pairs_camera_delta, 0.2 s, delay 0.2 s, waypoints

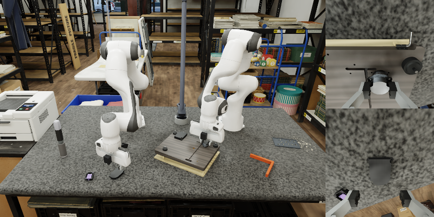R -251 292 1248, 0 90 44, 86 22 -47, 68. L 251 196 1409, -1 90 43, 85 24 -47, 29. Camera 879, 0 -90 -44

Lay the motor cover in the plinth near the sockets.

R: position x=+0 y=+0 z=+0 rotation rx=+0.3 ry=+0.7 rz=+0.4 | L: position x=+0 y=+5 z=+2 rotation rx=+0.0 ry=+0.1 rz=-0.4 grip=-29
